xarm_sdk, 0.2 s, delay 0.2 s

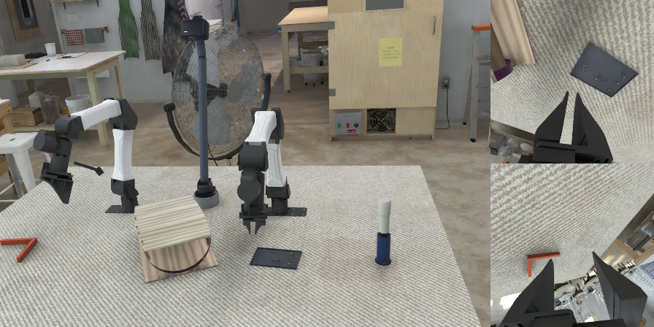R 353 -374 187, 51 -13 -85, 73 58 35, 69. L 399 263 114, 12 -8 -99, -20 98 -10, 14. Camera 1657 535 852, -91 -20 -37, -18 98 -8
right.set_servo_cartesian([352.6, -374.2, 186.7, 157.6, 23.2, 119.2])
right.set_gripper_position(781)
left.set_servo_cartesian([399.1, 262.8, 114.3, -174.2, 6.0, -168.0])
left.set_gripper_position(159)

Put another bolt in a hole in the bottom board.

right.set_servo_cartesian([352.6, -374.2, 186.7, 157.5, 23.2, 119.2])
left.set_servo_cartesian([376.3, 340.1, 73.7, -177.2, -4.8, -147.6])
